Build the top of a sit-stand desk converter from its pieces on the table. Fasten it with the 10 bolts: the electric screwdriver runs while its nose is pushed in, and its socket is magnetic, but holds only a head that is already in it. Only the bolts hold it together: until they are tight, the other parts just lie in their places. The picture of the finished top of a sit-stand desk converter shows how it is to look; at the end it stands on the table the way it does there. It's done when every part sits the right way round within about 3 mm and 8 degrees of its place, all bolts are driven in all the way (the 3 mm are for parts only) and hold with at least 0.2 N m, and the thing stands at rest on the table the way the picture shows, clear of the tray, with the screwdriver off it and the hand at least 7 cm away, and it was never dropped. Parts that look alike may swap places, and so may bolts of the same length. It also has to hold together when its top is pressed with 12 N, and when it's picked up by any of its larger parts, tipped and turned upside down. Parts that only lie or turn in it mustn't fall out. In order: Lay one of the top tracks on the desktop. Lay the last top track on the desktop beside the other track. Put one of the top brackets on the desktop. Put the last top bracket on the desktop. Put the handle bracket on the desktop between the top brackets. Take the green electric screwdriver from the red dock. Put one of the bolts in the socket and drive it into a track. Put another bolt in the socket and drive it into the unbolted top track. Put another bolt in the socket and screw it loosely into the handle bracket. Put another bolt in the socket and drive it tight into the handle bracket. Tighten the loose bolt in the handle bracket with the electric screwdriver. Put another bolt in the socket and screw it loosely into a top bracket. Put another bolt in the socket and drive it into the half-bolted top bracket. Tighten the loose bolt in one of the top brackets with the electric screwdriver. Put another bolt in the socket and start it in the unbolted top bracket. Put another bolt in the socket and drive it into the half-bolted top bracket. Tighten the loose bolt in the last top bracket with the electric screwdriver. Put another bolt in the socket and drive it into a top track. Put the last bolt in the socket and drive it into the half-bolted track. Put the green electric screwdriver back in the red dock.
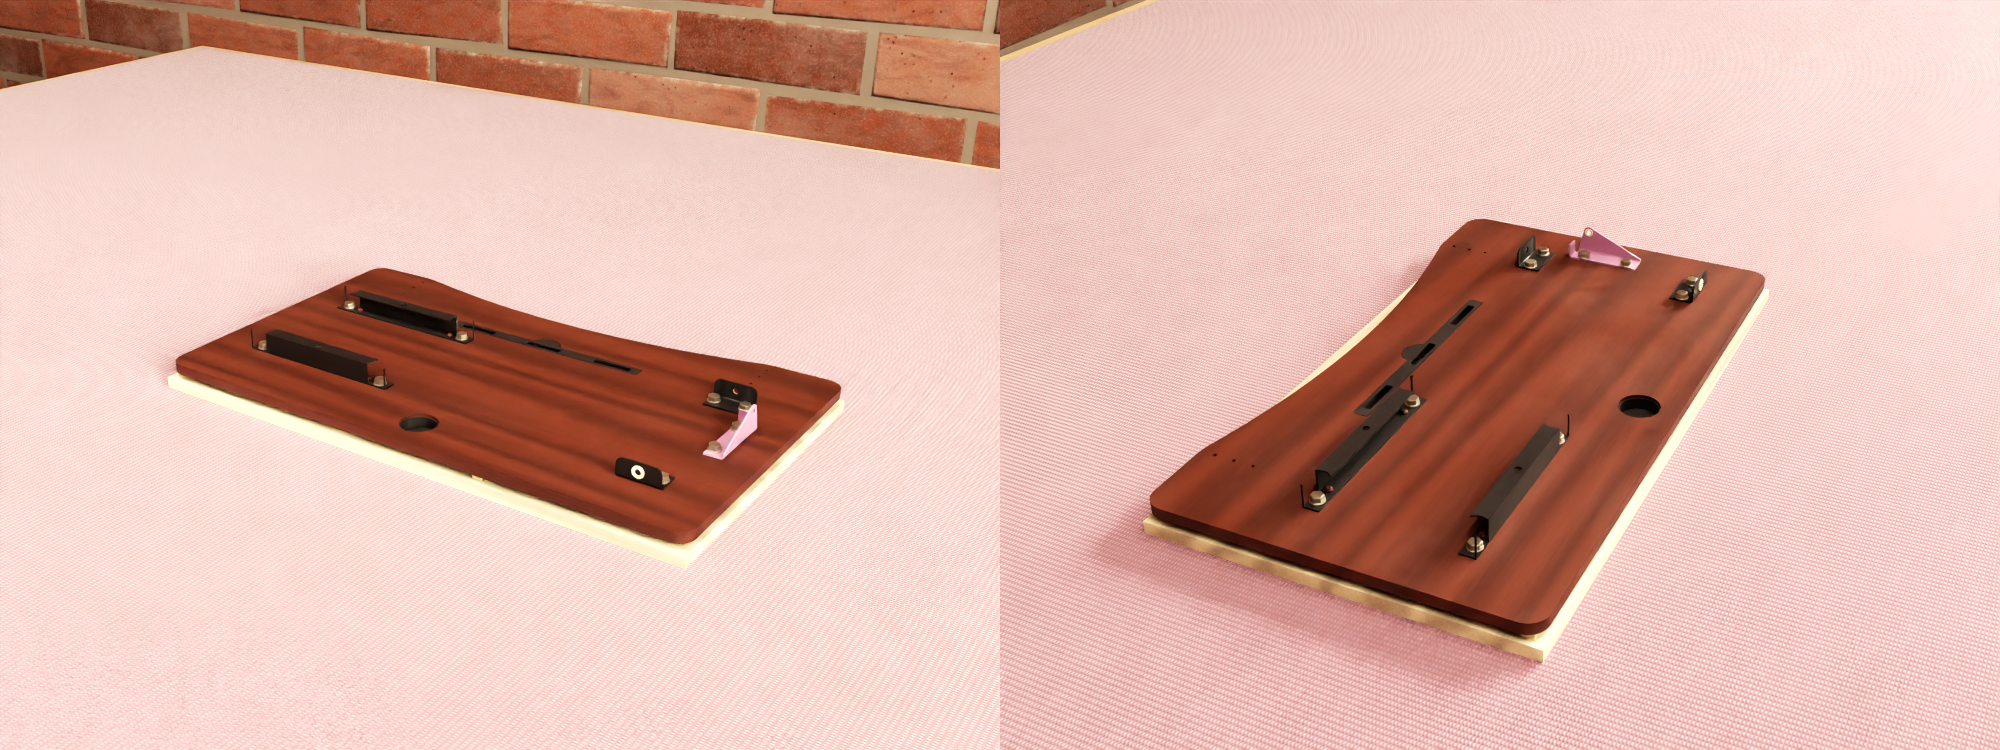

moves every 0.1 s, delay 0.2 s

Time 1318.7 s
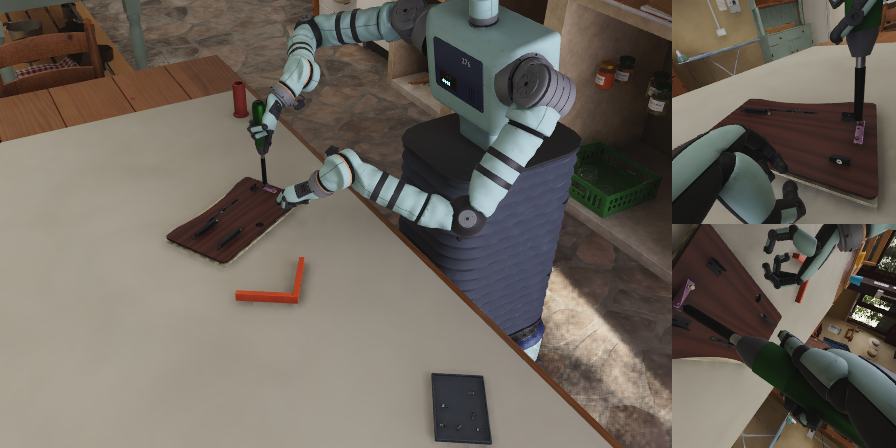C537 R446704617413548501508518402000t557580566i517530572m504521557e484677711 L476738590485586548596500529004t515473590i515449592m506464562e574719554

hold
hold
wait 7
R502498500
R502499499
R502499499
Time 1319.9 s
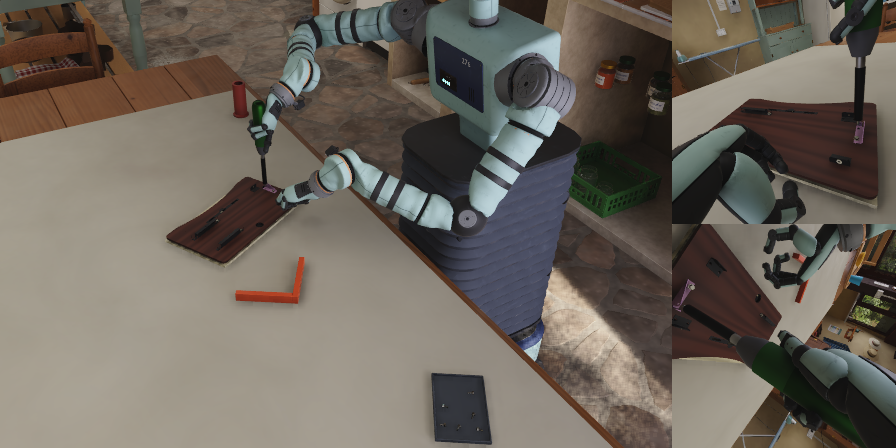C537 R446704617412548501508518402000t557580566i517530572m504521557e484677711 L476738590485586548596500529004t515473590i515449592m506464562e574719554

R502499500
hold
R502498501
R502500501
R502502500
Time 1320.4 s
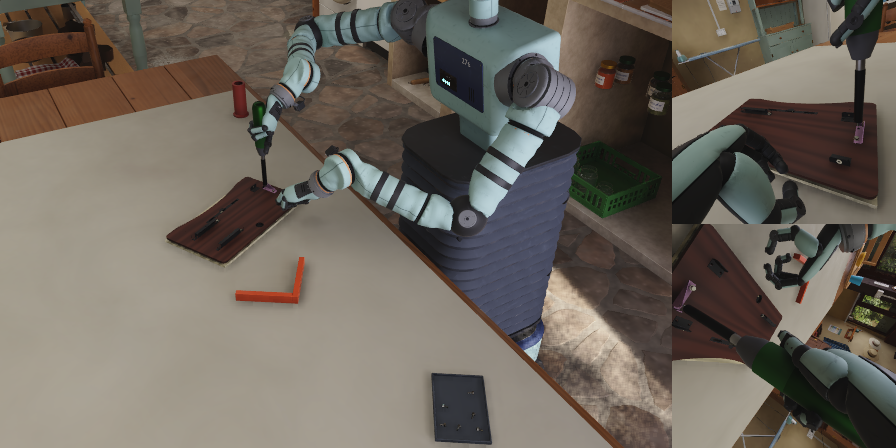C537 R446705617413548501508518402000t557580566i517530572m504521557e484677711 L476738590485586548596500529004t515473590i515449592m506464562e574719554

hold
R502499500
R501499500
hold
R502498499
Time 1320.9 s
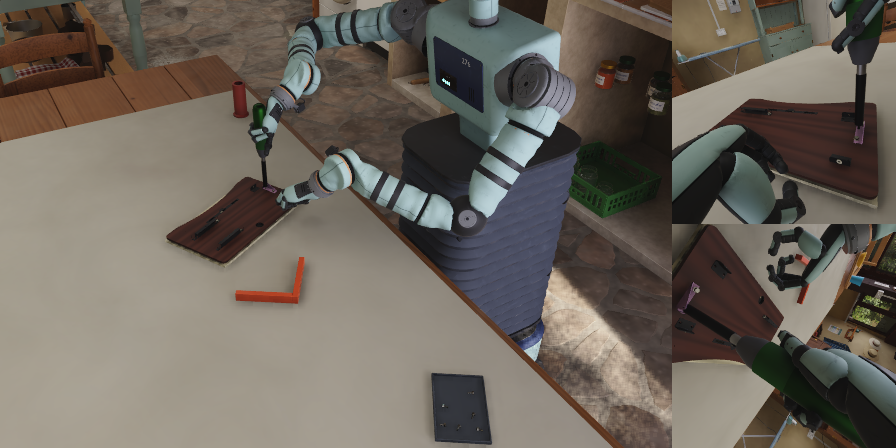C537 R446706617413548501508518402000t557580566i517530572m504521557e485678712 L476738590485586548596500529004t515473590i515449592m506464562e574719554

R503498500
R502498500
R500498500
R501498499
R503498499
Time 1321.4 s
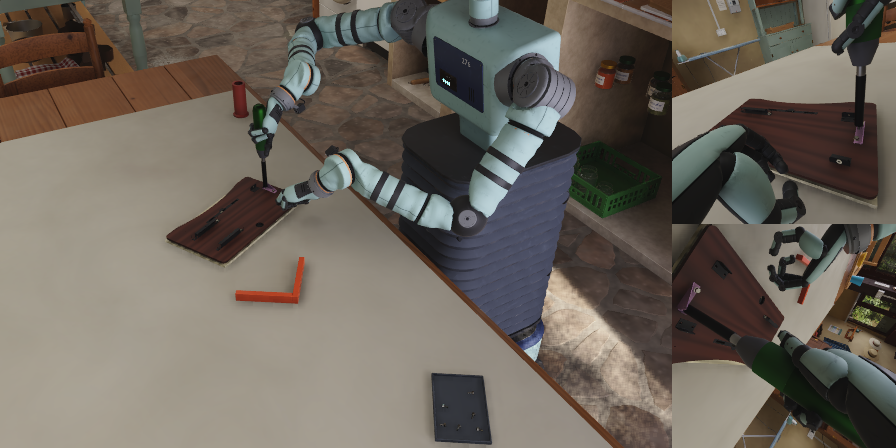C537 R446707617412548501508518402000t557580566i517530572m504521557e485678712 L476738590485586548596500529004t515473590i515449592m506464562e574719554

R502497500
R501497501
R501498500
R502498498
hold
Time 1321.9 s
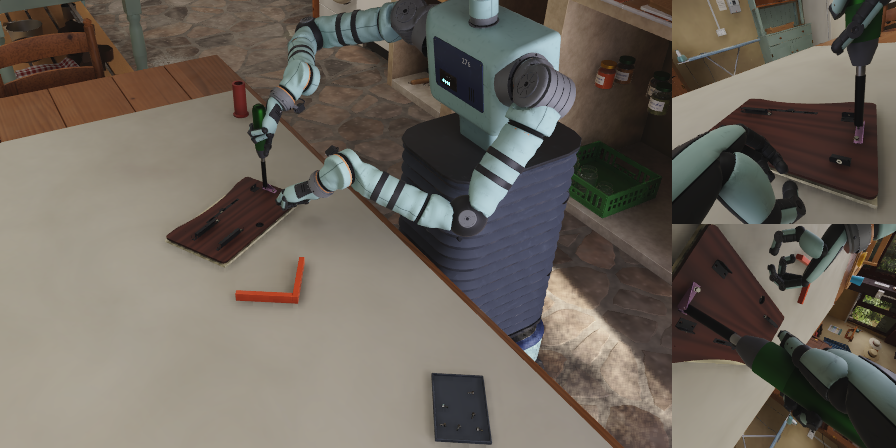C537 R446707617413548501508518402000t557580566i517530572m504521557e485678712 L476738590485586548596500529004t515473590i515449592m506464562e574719554

R502498500
hold
hold
R502498500
hold
hold
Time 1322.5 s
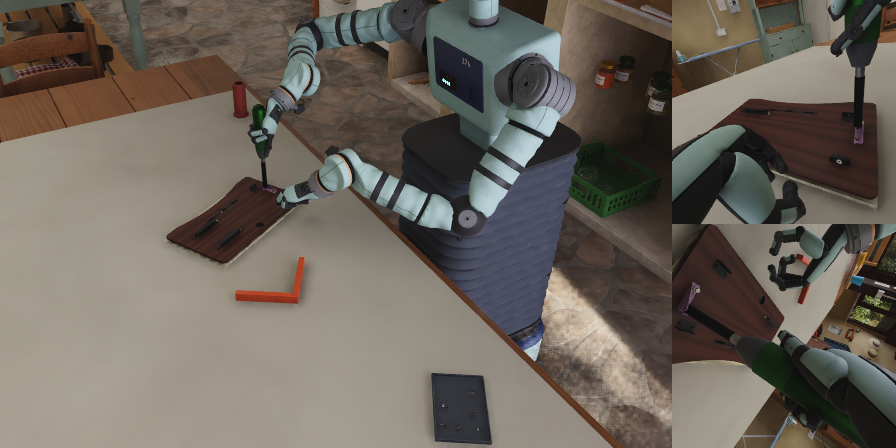C537 R446707617412548501508518402000t557580566i517530572m504521557e485679711 L476738590485586548596500529004t515473590i515449592m506464562e574719554

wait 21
R502497499
R501497498
hold
R502499499
hold
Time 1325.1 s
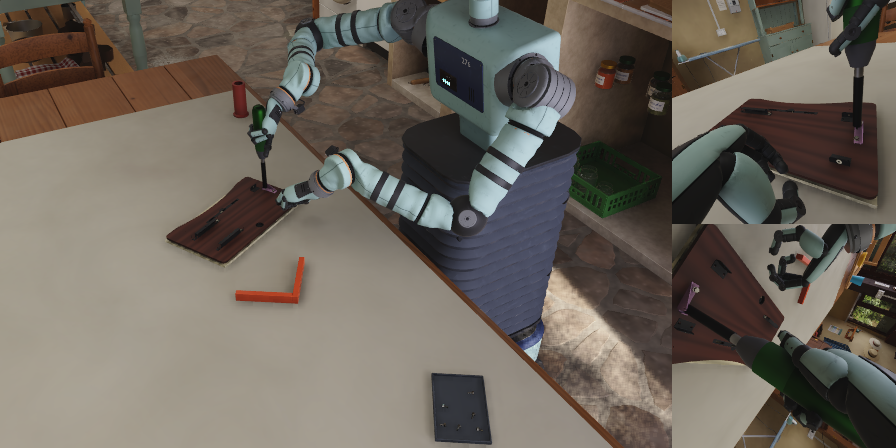C537 R446707617413548502508518402000t557580566i517530572m504521557e485679711 L476738590485586548596500529004t515473590i515449592m506464562e574719554

R501500500
hold
hold
hold
hold
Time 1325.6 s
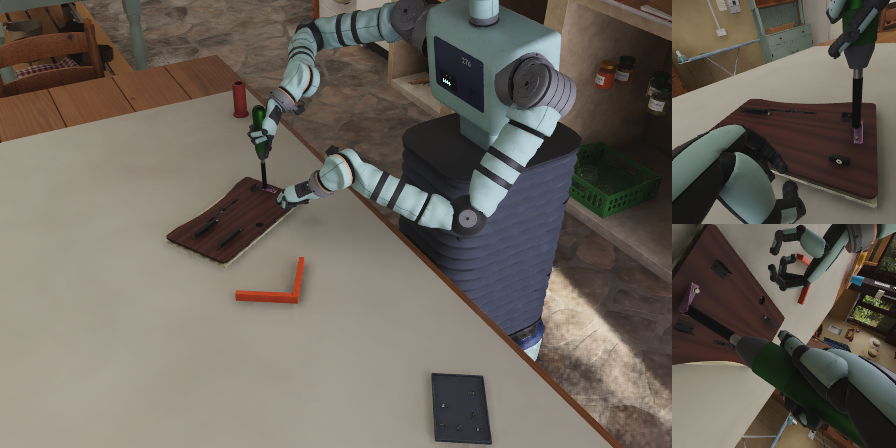C537 R446707616413549501508518402000t557580566i517530571m504521557e485679711 L476738590485586548596500529004t515473590i515449592m506464562e574719554

hold
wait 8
R502498501
R503497502
R504498503
R502498501
